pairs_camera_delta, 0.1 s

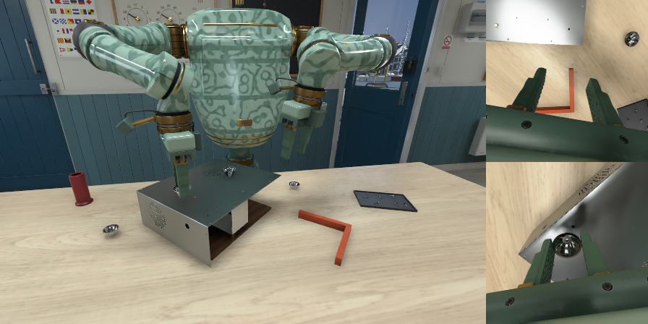R -127 52 472, 1 94 35, -43 -31 85, 35. L 125 -28 559, -13 87 47, 73 -23 64, 54. Base. Camera 364, -1 -94 -35

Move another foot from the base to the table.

R: position x=-44 y=+6 z=+3 rotation rx=+0.2 ry=+0.0 rz=+0.0 grip=-5 | L: position x=+0 y=+0 z=+0
